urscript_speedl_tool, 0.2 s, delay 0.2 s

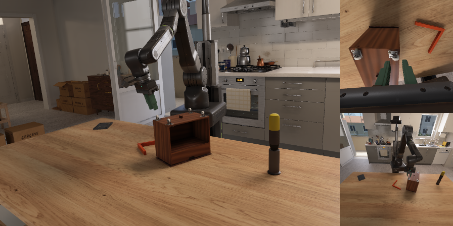R -93 259 1239, 23 96 13, -60 4 80, 24. Base. Camera 503, -2 23 97, 100 7 0

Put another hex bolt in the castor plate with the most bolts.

speedl(in_tool([-0.003, 0.084, -0.010, 0.28, -0.18, 0.60]), a=5)
rq_move(199)
set_base([0.000, 0.000, 0.00])
